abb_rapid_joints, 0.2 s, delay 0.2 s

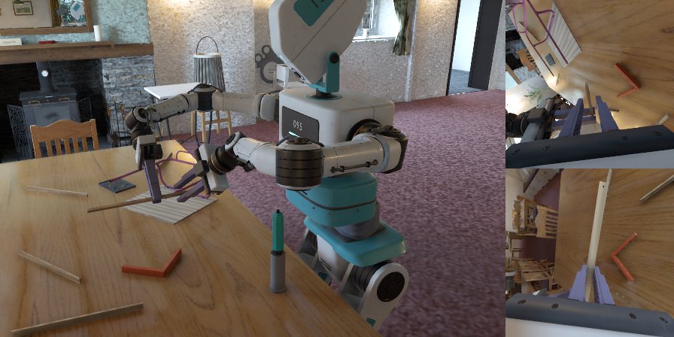R joints 96 49 -97 84 -46 64 -156, 526 -122 978, 0 71 -71, 0 -71 -71, 16. L joints 99 23 -100 119 -130 47 128, 459 -113 984, 47 -62 -62, 0 71 -71, 30. Torso joints 327. Base. Camera 725 1025 1477, -37 -86 -35, -92 40 -2
T_ROB_R: MoveAbsJ [96.0,48.7,-97.4,84.1,-45.6,64.1,-155.5], vmax, fine, tool0;
T_ROB_R: g_MoveTo 16.0;
T_ROB_L: MoveAbsJ [99.0,23.3,-100.1,118.6,-130.4,46.8,127.9], vmax, fine, tool0;
T_ROB_L: g_MoveTo 30.4;
Set_torso [327.4];
Set_base [0.0,0.0,0.0];

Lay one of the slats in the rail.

T_ROB_R: MoveAbsJ [98.1,48.8,-99.7,84.2,-44.6,64.0,-155.2], vmax, fine, tool0;
T_ROB_R: g_MoveTo 0.4;
T_ROB_L: MoveAbsJ [101.2,25.9,-99.5,121.4,-128.0,47.6,126.8], vmax, fine, tool0;
Set_torso [324.6];
Set_base [-0.1,0.0,0.0];
